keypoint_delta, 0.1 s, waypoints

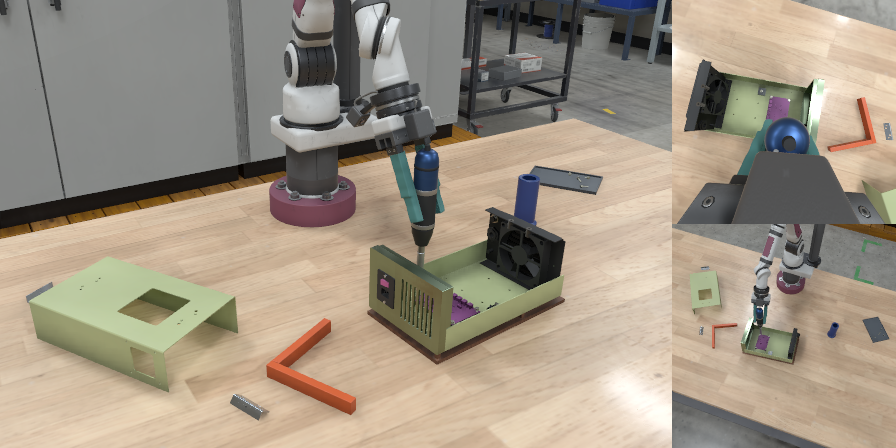R 125 412 888, 27 91 -31, -76 0 -65, 33. Camera 583, 0 44 90, 100 0 0

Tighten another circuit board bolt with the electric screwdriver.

R516489507475500478524499521
